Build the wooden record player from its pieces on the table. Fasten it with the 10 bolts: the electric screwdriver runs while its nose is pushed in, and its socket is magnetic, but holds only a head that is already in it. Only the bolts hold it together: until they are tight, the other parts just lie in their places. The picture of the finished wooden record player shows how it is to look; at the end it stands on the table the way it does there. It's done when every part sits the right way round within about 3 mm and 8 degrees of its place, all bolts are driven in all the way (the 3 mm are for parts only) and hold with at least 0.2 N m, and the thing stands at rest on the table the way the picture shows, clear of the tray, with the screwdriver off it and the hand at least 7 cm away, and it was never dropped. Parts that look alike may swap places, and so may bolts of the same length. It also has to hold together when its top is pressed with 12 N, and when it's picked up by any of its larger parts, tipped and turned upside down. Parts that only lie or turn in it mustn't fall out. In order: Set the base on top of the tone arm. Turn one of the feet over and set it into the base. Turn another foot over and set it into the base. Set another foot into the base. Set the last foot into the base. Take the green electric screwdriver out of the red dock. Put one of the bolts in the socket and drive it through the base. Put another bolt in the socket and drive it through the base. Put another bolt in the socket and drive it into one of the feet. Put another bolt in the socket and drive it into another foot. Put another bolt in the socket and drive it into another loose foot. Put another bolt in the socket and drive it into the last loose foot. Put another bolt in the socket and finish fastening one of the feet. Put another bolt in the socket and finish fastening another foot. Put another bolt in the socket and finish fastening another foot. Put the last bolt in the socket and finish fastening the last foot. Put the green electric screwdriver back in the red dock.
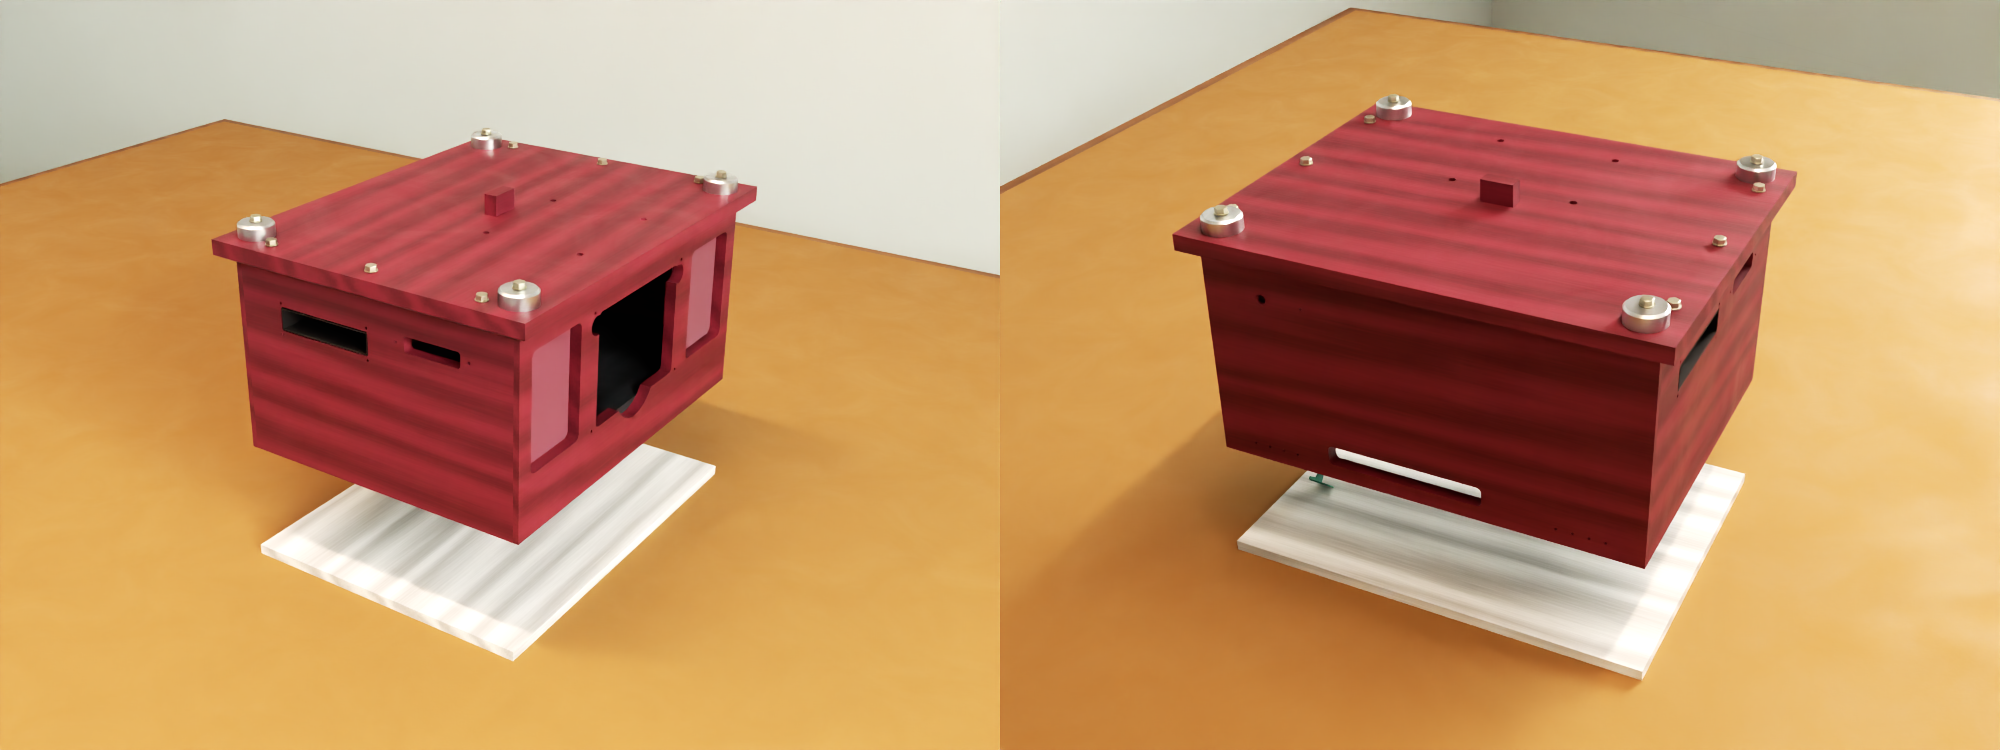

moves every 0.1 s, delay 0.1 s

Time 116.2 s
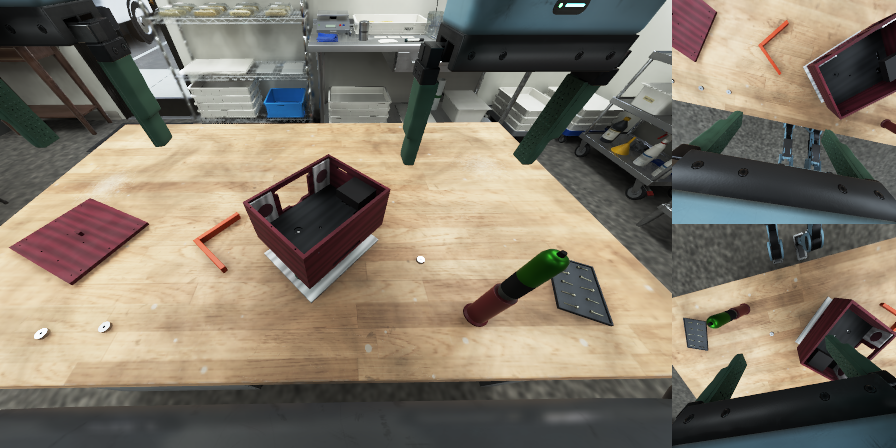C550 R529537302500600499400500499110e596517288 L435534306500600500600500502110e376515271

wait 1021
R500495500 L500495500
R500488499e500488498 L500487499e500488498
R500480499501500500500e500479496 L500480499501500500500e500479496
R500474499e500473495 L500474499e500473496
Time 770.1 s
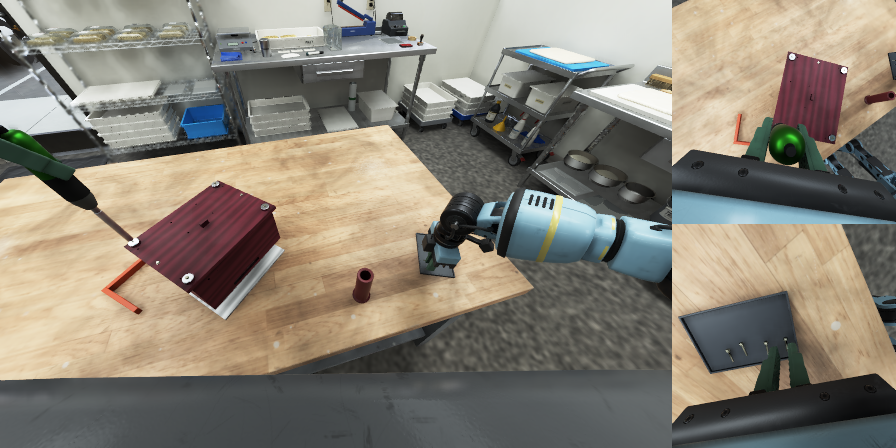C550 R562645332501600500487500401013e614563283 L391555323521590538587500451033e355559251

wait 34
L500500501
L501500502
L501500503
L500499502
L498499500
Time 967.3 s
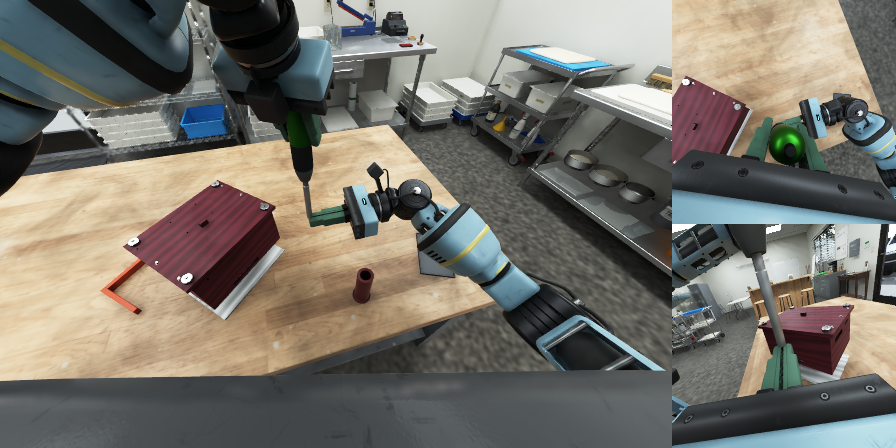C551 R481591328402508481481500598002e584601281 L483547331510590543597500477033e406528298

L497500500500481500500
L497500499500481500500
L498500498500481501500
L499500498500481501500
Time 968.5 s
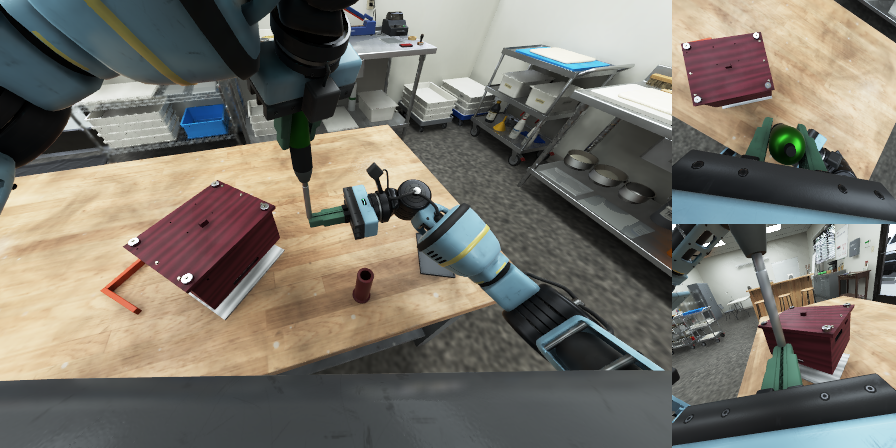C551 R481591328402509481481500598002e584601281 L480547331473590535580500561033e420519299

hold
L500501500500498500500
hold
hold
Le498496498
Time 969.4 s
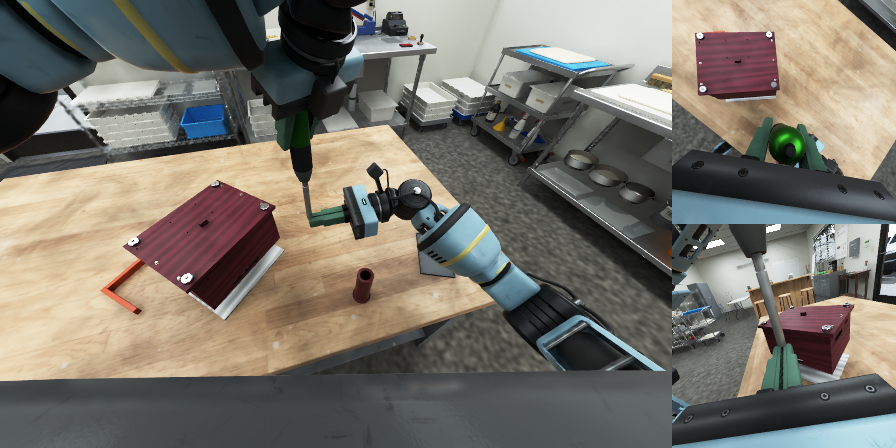C551 R481591328402509481481500598002e584600281 L480547331470590532573500568033e422515298

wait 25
R500499500500500500514
R501499500500500501511
R501499499 L500501500e499495498
hold
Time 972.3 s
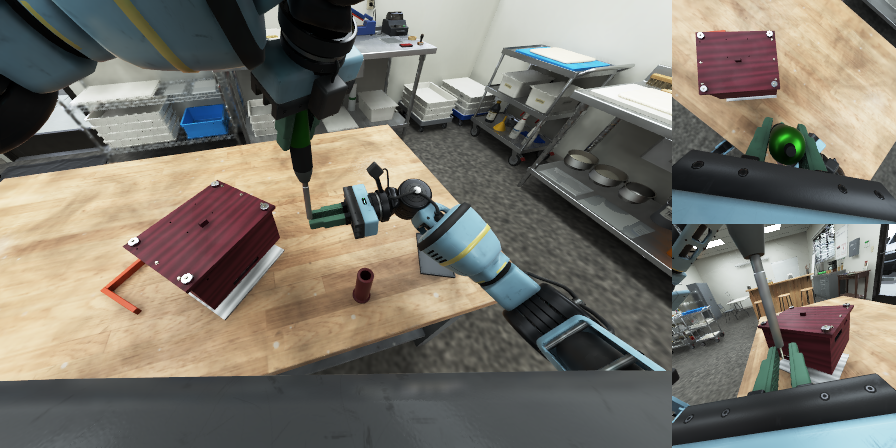C551 R481591328402508481481500598015e584600281 L480547330470590532573500568033e422515298

L500497499e499490496
R504502500e501502500 L500496499
R509500502 L500493499e500488494
R519500503500500499500 L497496499
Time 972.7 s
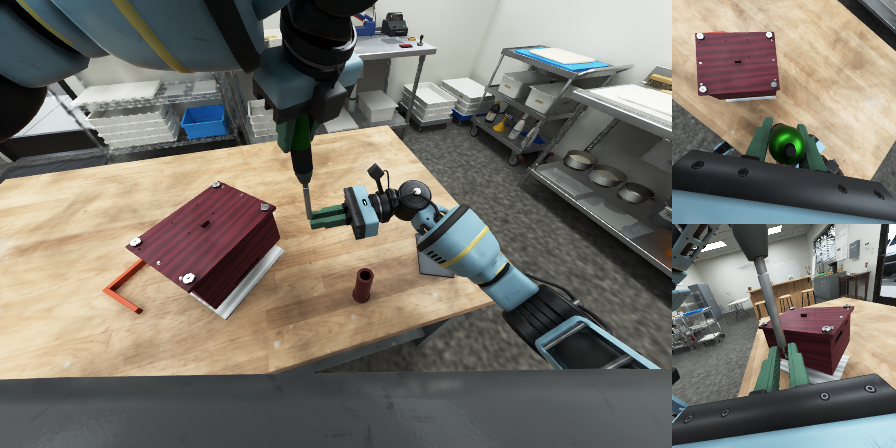C550 R482591328402508481481500598013e584601280 L480548331470590533573499568033e422513297

R530494505501500499500 L495492500e495487493
R531493502501500490500 L492495499500502500500
R526491499500500478500 L489498499500504500500e486492493
R528489495498502471500 L479500498500509500500e474490489
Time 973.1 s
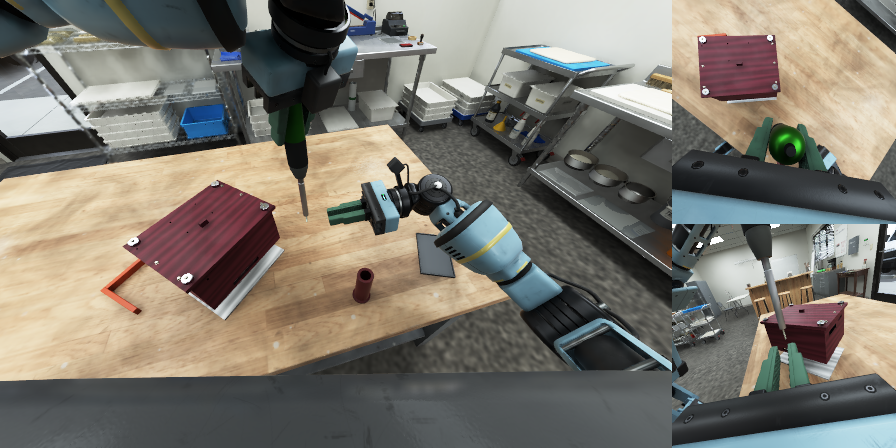C551 R492589329403514481481501598013e592597280 L477545330470590533574500568033e419508294

R536489492496504470500 L467500497500514500500e459487482
R543489491495505472500 L459500495500518500500e449493478
R546492490495506474514 L455502493500520500500
R549492490496506476500 L453501494500521500500
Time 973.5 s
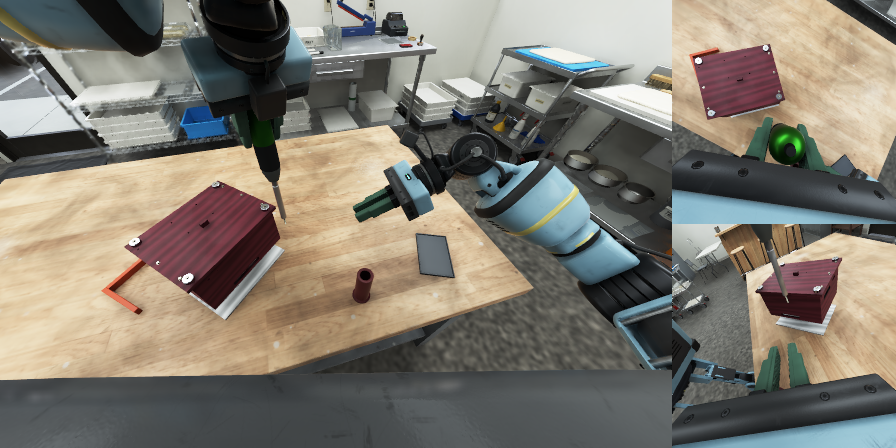C550 R507585327416552484489512599013e606578283 L465546329477589538585500552033e403505288

R551490489497506477534 L453499495500521500500
R552492487497507478500 L453502496499521501500e448520469
R551492486498507479500 L452502496499521501500
R551493487498507479500 L452502495500521500500
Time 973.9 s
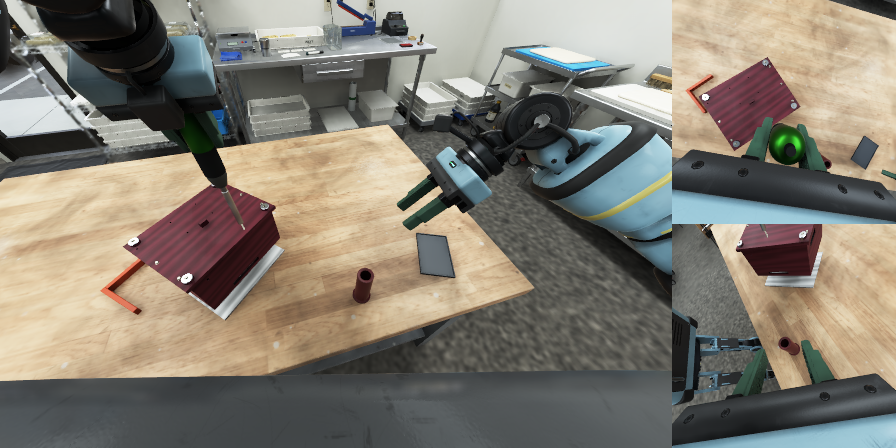C551 R529581322438577489505518598051e617565279 L444547327490590543598500522033e379513276

R551494489499507479500 L452502494500521500500
R553495489500508479500 L452501494500521500500
R556497488500509479500 L453500495500521500500
R556497488500509478500 L453500495500521501500e478520461
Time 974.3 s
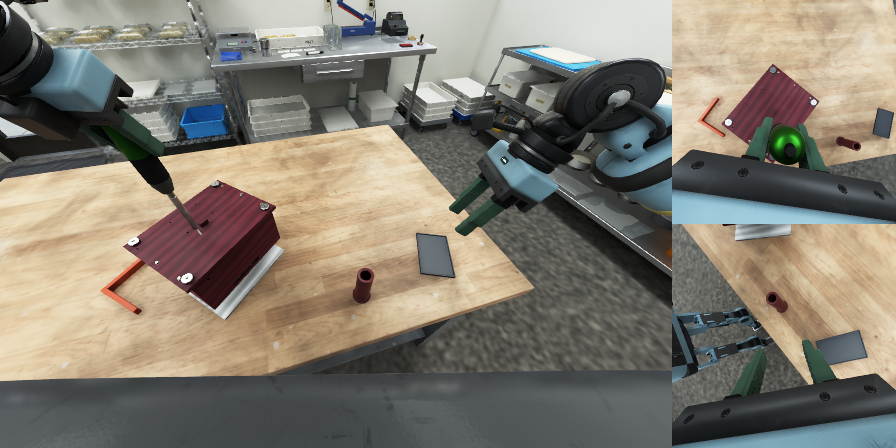C551 R552579317463593494523515596051e625556272 L423548325505590544600499491033e361525259

R555496489501510478500e513485481 L453500494500521501500
R550496489501511482500 L456500493500520500500
R545496491501511487500 L461500492500517500500
R535502492500508492500 L471508494499511501500
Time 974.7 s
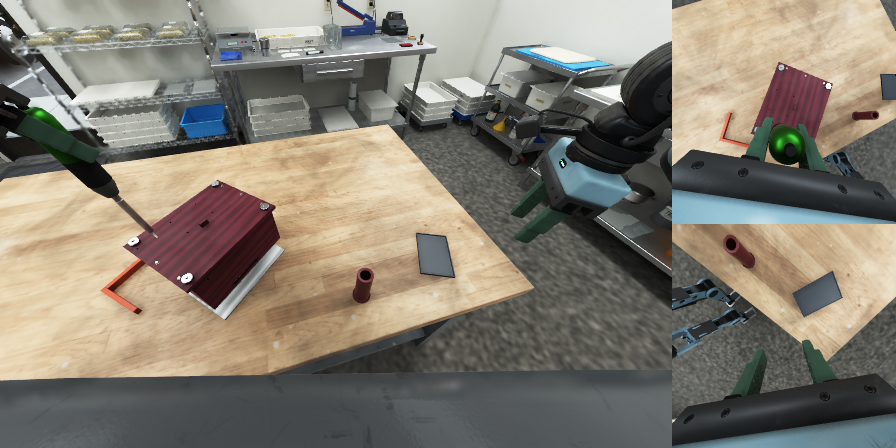C550 R575577312492600500541504591051e632550263 L403548322518589541592500460033e353533243

R523500496500504497500 L483506497
R512500498500502499500 L492505498
R504500499 L497502499500500500500
L500499500
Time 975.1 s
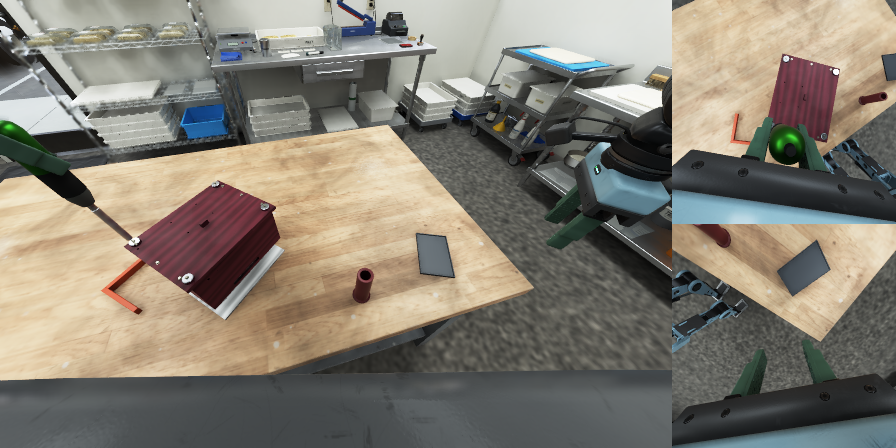C551 R586577310499600500549501587051e635549256 L394551320521590538588500452033e351536238

hold
hold
hold
hold
hold
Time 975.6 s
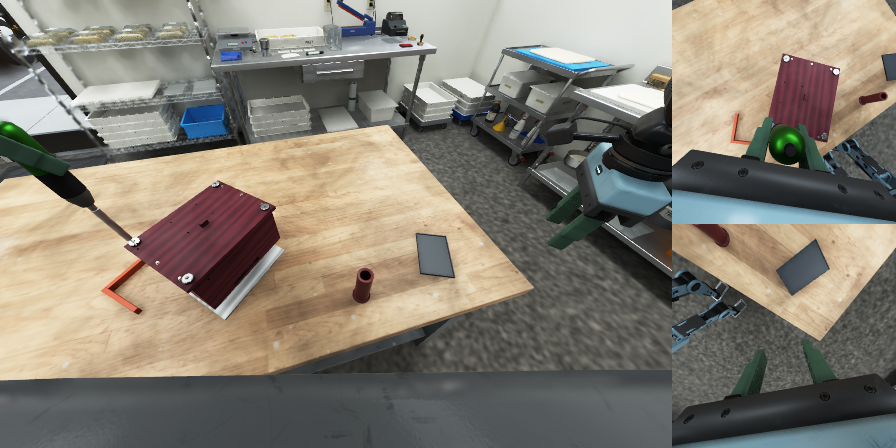C551 R586577310499600500549500587051e635549256 L394551320522590538587500452033e351536238

hold
Le500505502
Re500499500
Le500507504
Re500496498
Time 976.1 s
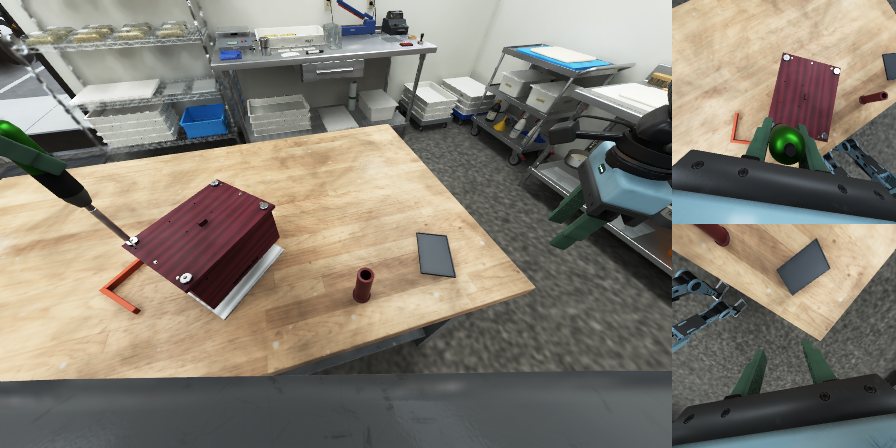C551 R586576309499600500549500587051e635549256 L394550320522590539587500452033e351537238

Le500511506
Re501494497
Le501514507
Re500494497 Le501511506
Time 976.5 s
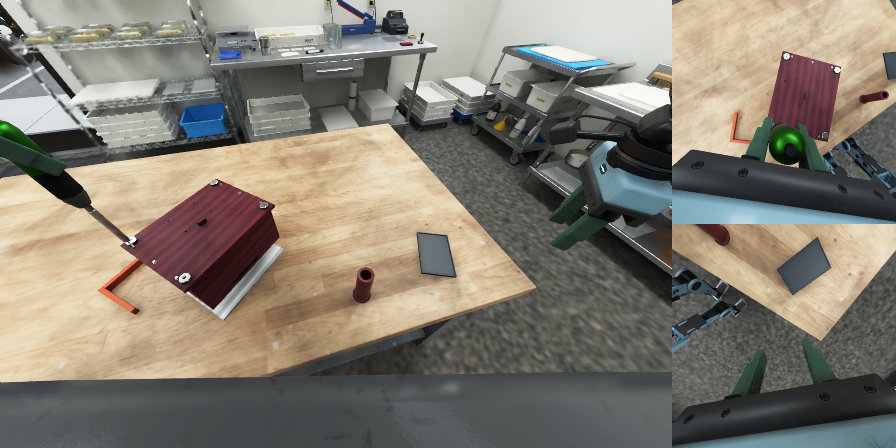C551 R586575309499600500549500587051e635549256 L394550320522590539587500452033e351539239

hold
Le501510505
Re500503500 Le501516508
Le502512508
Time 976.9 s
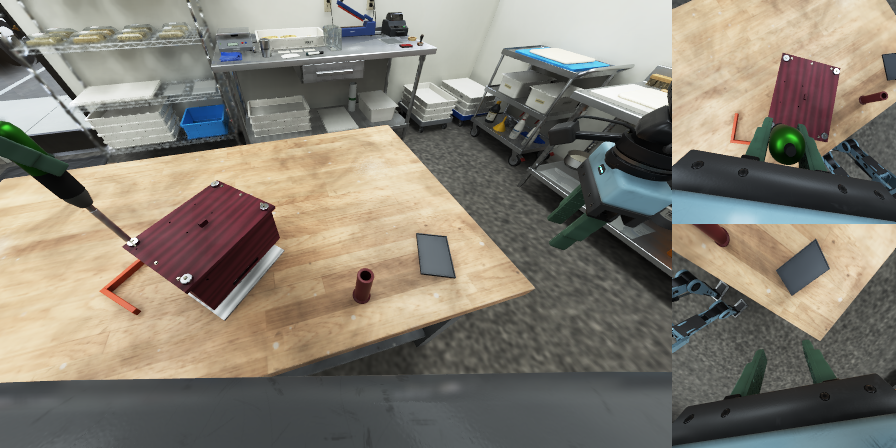C550 R586576309499600500549501587051e635548255 L394551320521590538587500452033e352542241

Le502509506
Le503513508
Le503513510
Le504514511
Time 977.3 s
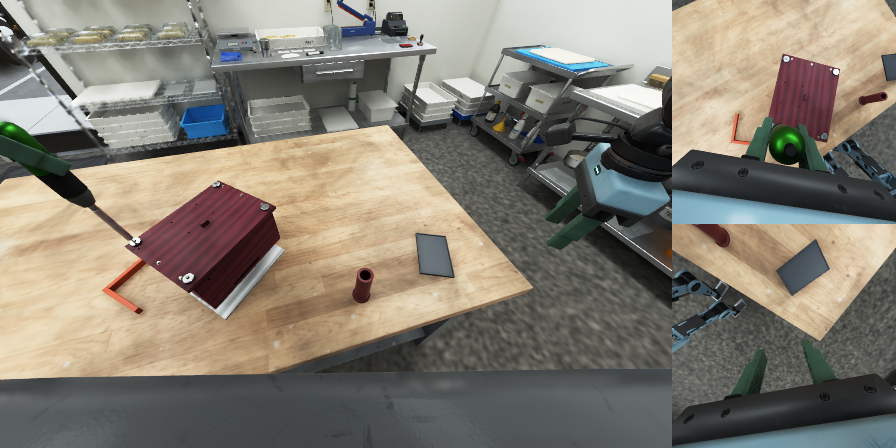C550 R586578310499600500549500587051e635549256 L394552321522590539587500451033e353549246

Le506518514
Le507516514
Le507516513
hold
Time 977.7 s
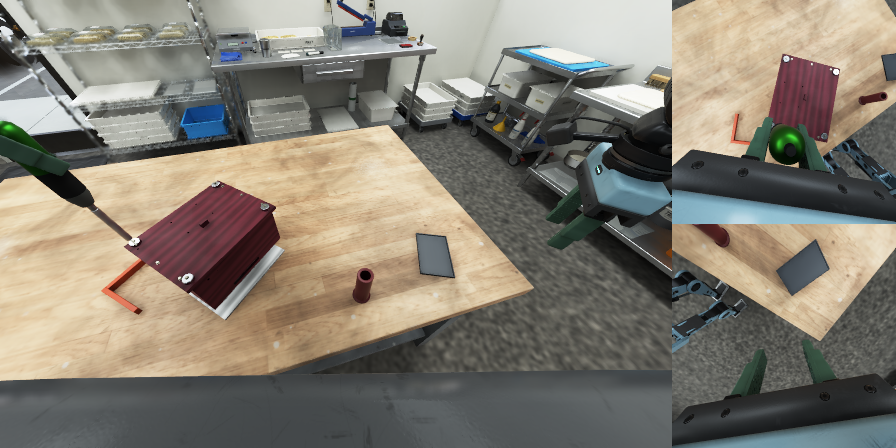C550 R586577310499600500549500587051e635548256 L394551320522590538587500452033e355555251

hold
hold
hold
hold
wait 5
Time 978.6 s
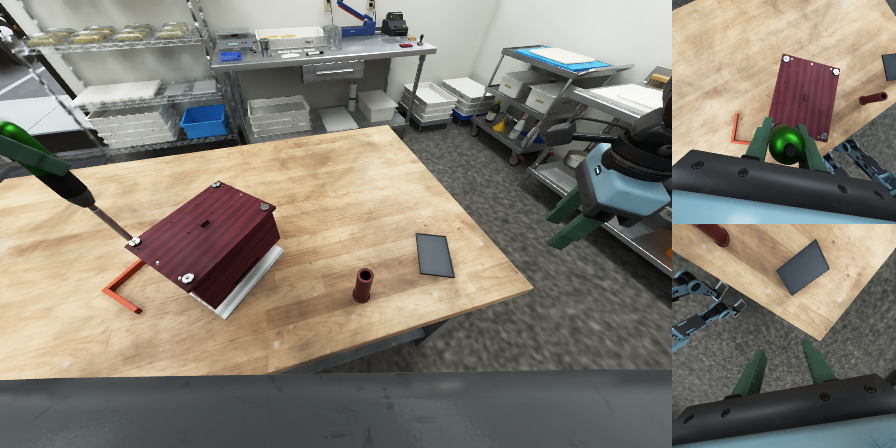C551 R586577310499600500549500587051e635548256 L394552320521590538587500452033e356557252

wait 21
L500500499
L499502498
L498504497
L499504497
L500503498
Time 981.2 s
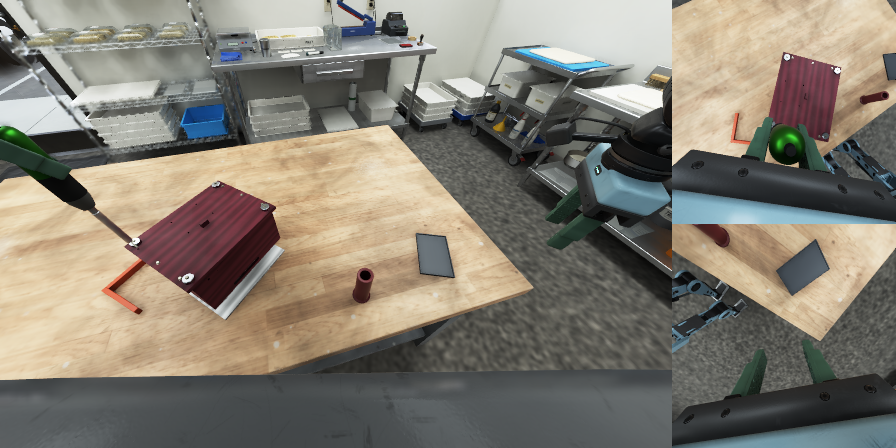C551 R586577310499600500549500587051e635548256 L394553320521590538588500452033e355558251

L499502498
L500501499
L501501499
L502501500
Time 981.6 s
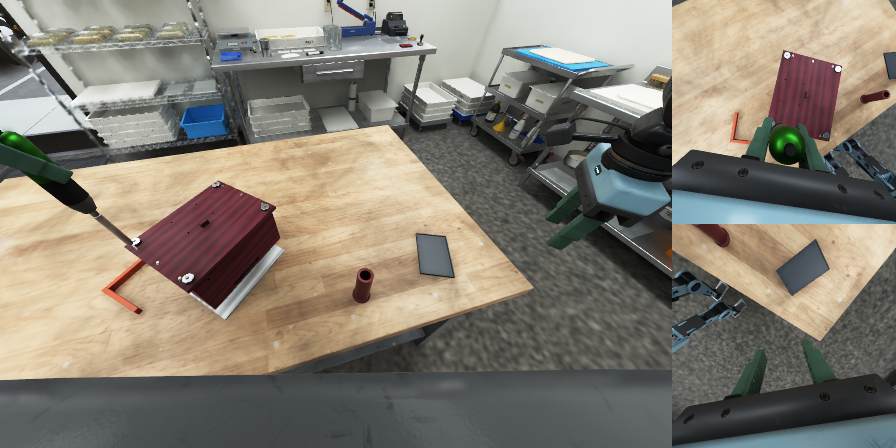C550 R586577310499600500549500587051e635548256 L394554319521590538587500452033e355558249

L502501501
L501500502
L500500503
L499500502
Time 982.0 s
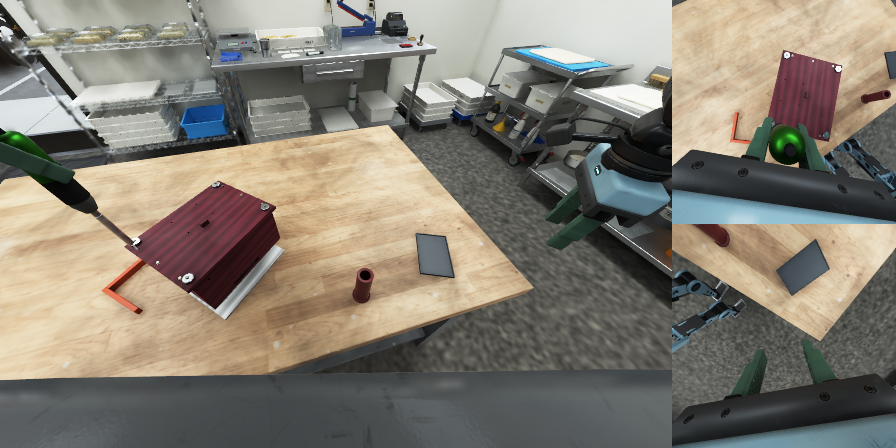C550 R586578310499600500549500587051e635548256 L394554320521590538587500452033e355558250

L498499501
L498498499
hold
L499499498
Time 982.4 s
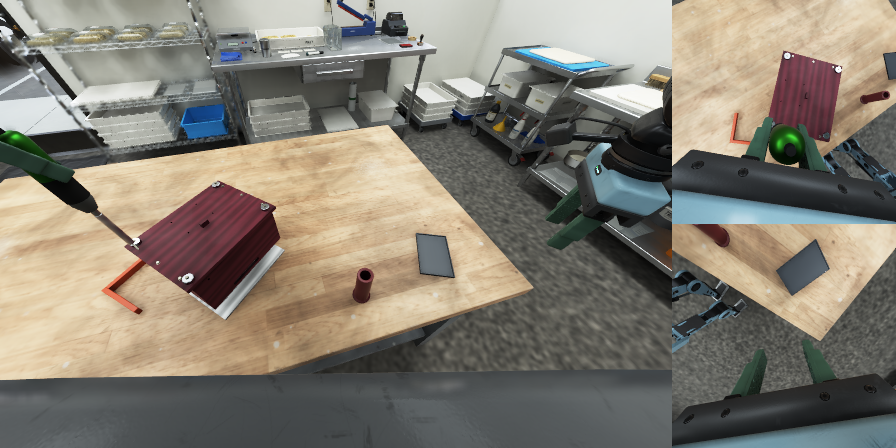C551 R586577310499600500549500587051e635548256 L394554320522590538587499452033e355558250

L500500498
L501500498
hold
L501499500
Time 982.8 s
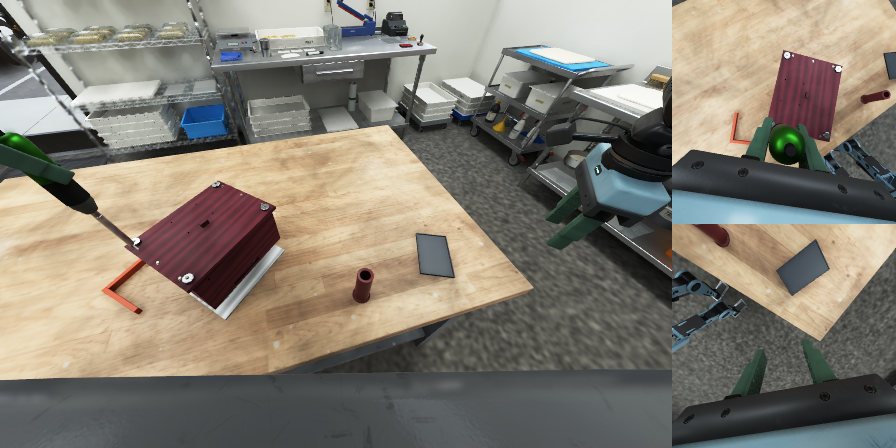C551 R586577310499600500549500587051e635548256 L394555319521590539587500452033e355558249

L501500500
L501500501
L500500501
hold
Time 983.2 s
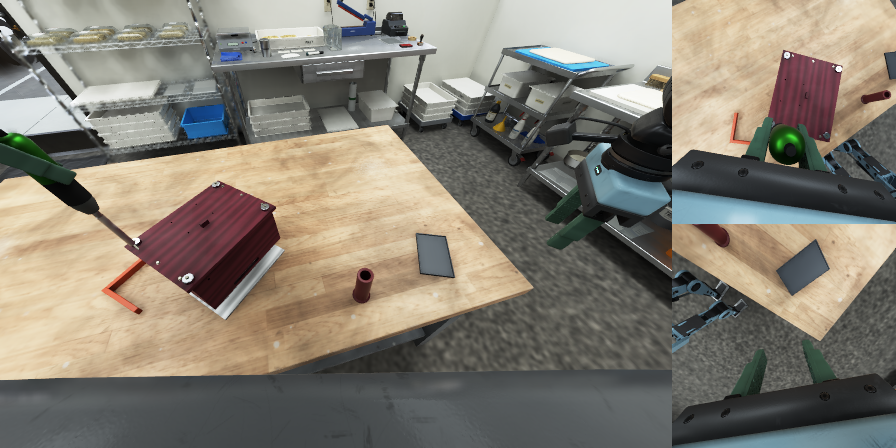C551 R586577310499600500549500587051e635548256 L394555320521590538587500452033e355558249

L499501500
hold
L499501499
L499501499
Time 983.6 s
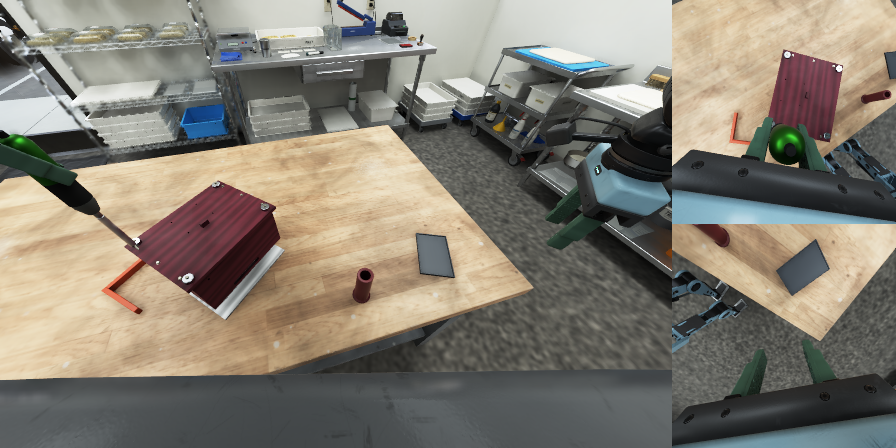C551 R586577310499600500549500587051e635548256 L394555320522590538587500452033e355558249

L500502499
hold
L501501500
L501502500
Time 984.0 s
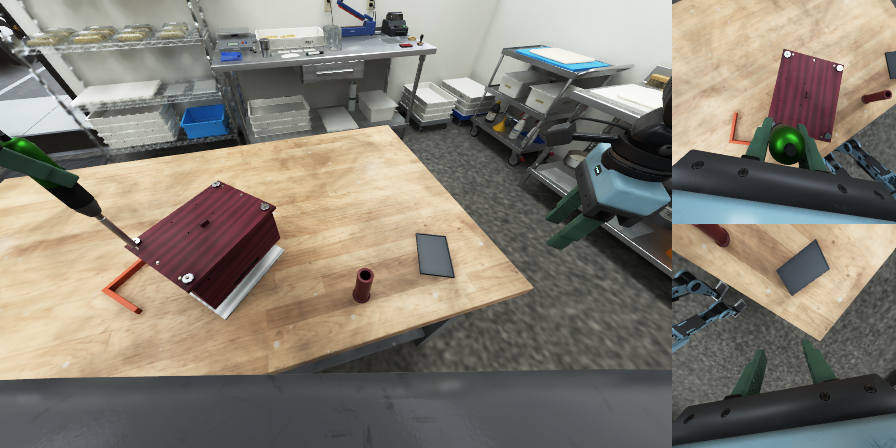C551 R586577310499600500549500587051e635548256 L394556320522590538587500452033e354558248

L500502500
L500501499
L500501499
L500502500
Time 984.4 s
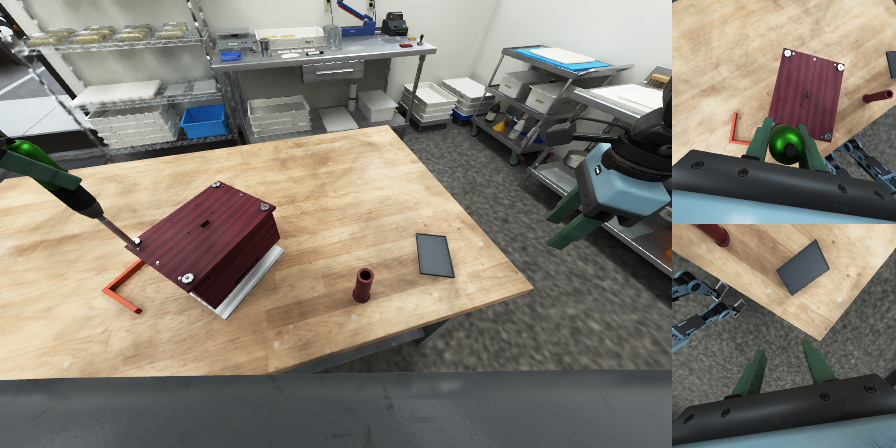C551 R586577310499600500549500587051e635548256 L394557320522590538587500452033e354558247

L500502500
hold
hold
L500501500
hold
L500501500
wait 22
L500503501
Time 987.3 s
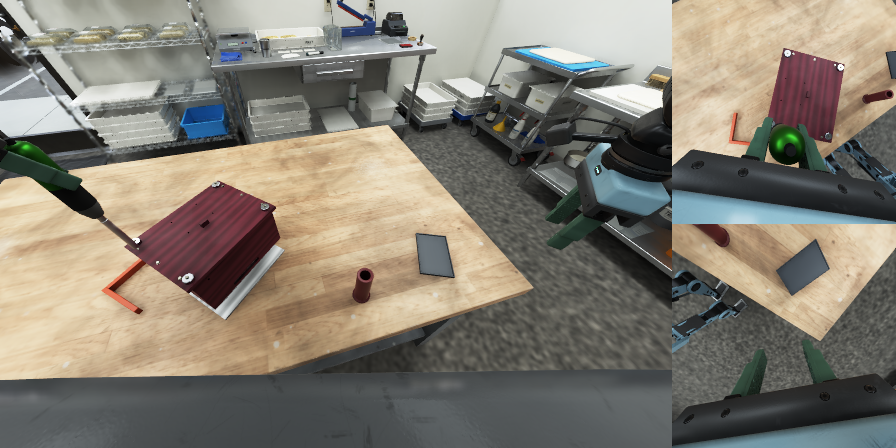C550 R586578310499600500549500587051e635548256 L394558320522590539587500452033e354558247

L500504501
L500504500
L500504500
hold
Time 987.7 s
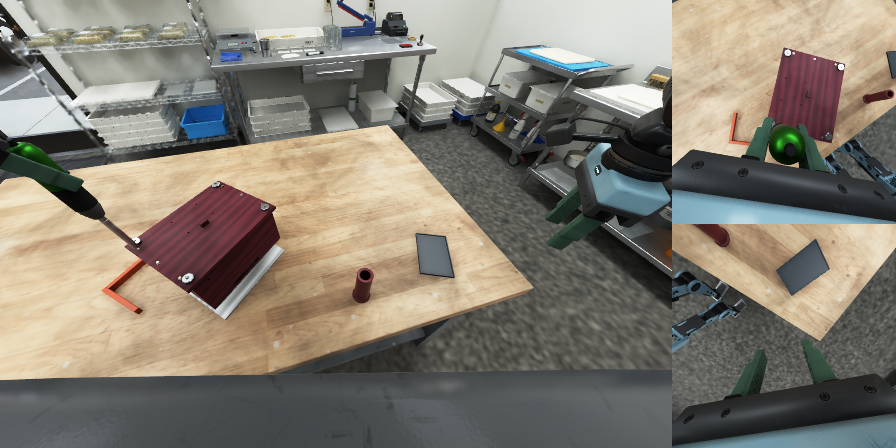C550 R586578310499600500549500587051e635548256 L394558320521590539587500452033e354559247

L500505501
hold
hold
L500504501
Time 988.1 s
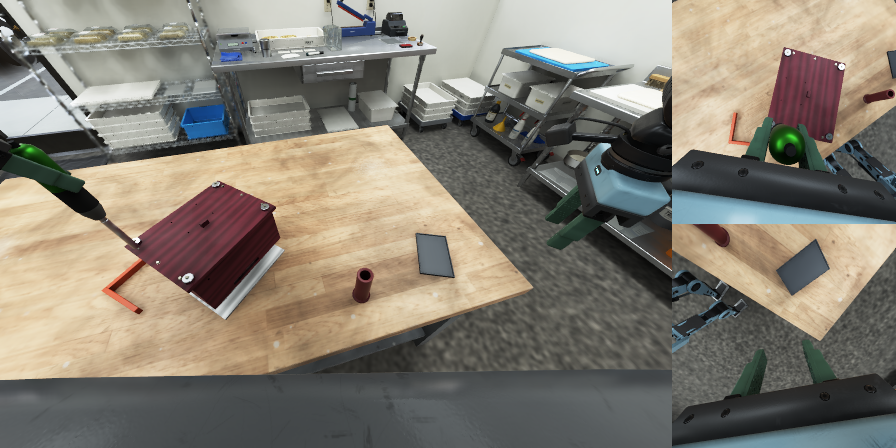C550 R586578310499600500549500587051e635548256 L394559320521590539587500452033e354559246

L500505501
hold
L500505501
hold
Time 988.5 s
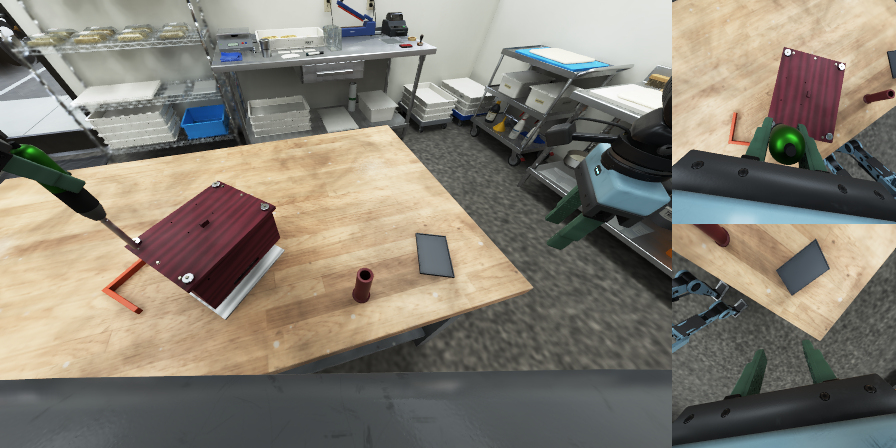C550 R586578310499600500549500587051e635548256 L394559320521590539588500452033e353559246

hold
hold
hold
hold
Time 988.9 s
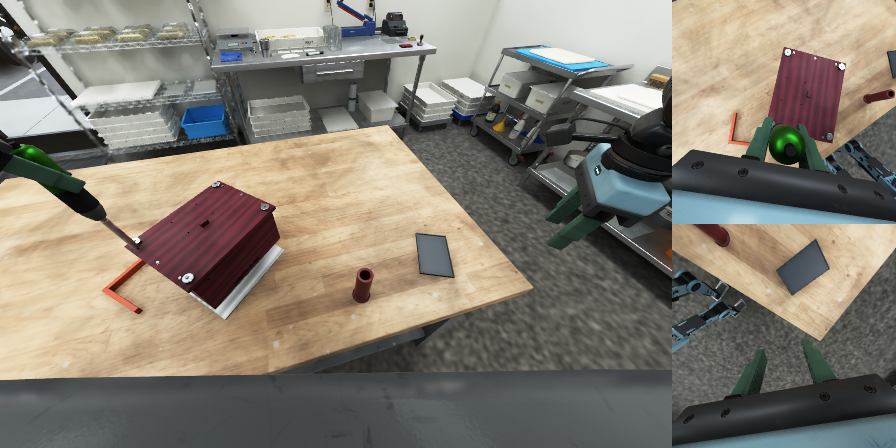C550 R586578310499600500549500587051e635548256 L394559320521590539588500452033e353559246

hold
hold
hold
hold
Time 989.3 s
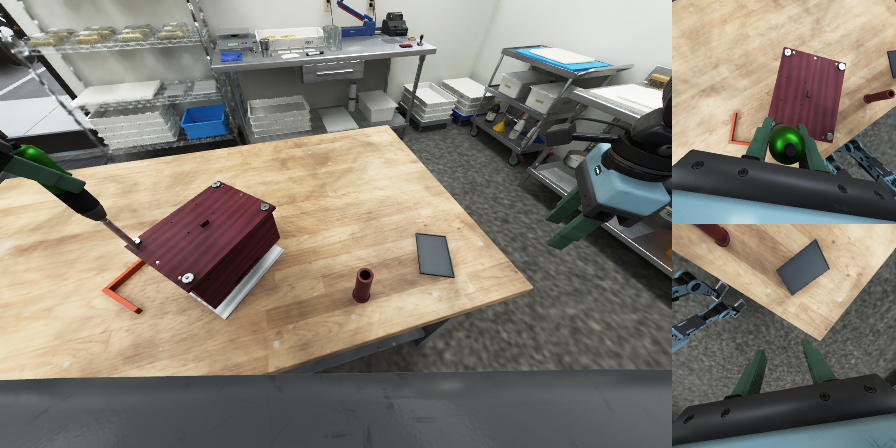C550 R586578310499600500549500587051e635548256 L394559320521590539587500452033e353559246

hold
hold
hold
hold
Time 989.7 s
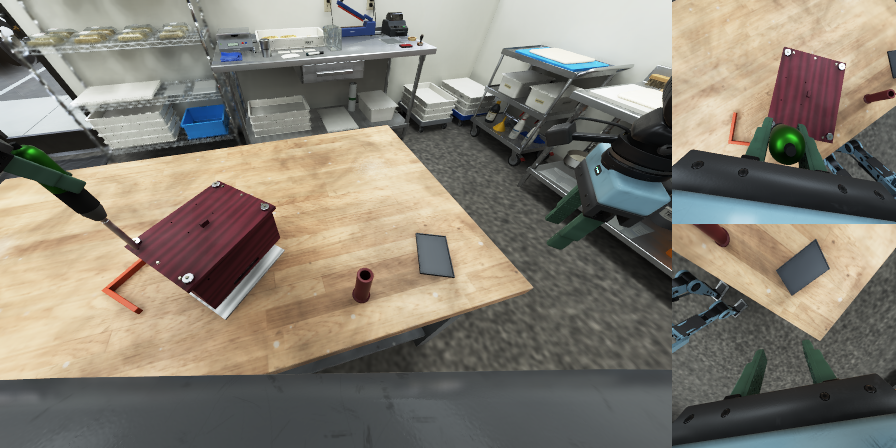C550 R586578310499600500549500587051e635548256 L394559320521590539587500452033e353559246

hold
hold
hold
L500504500
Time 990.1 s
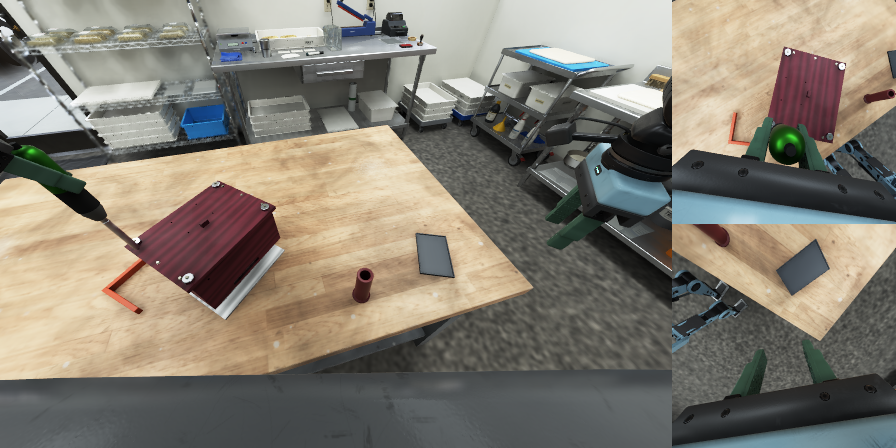C550 R586577310499600500549500587051e635548256 L394559320521590539587500452033e353559246

hold
L500504501
hold
hold
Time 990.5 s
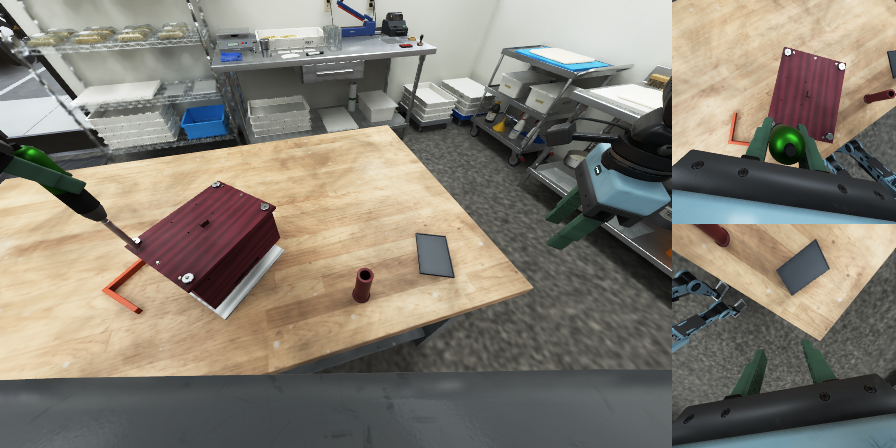C550 R586578310499600500549500587051e635548256 L394559320521590539588500452033e353559246

hold
hold
hold
hold
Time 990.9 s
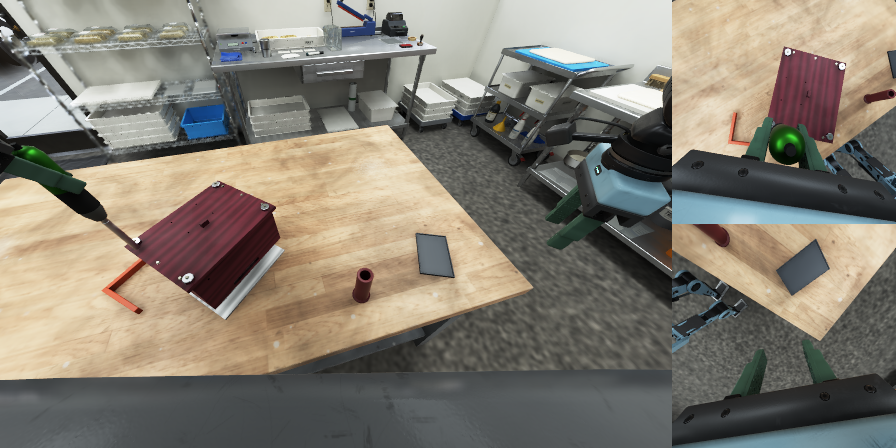C550 R586578310499600500549500587051e635548256 L394559320521590539588500452033e353559246

L500504501
hold
hold
hold
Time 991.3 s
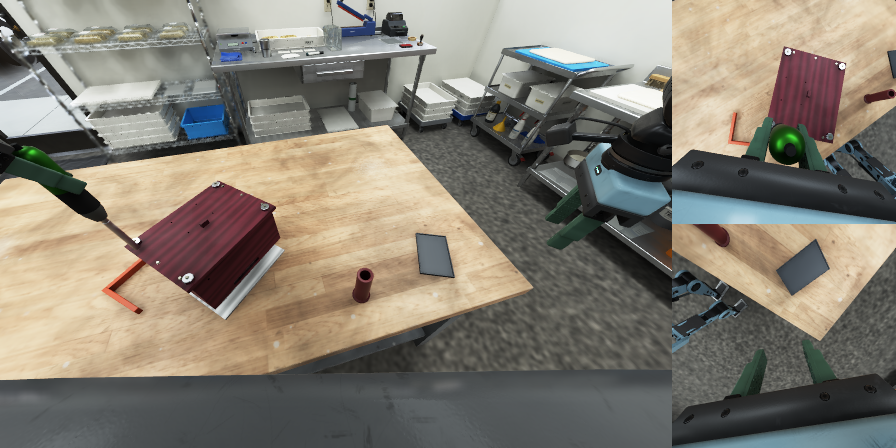C550 R586578310499600500549500587051e635548256 L394559320521590539587500452033e353559246

L500504501
hold
hold
hold
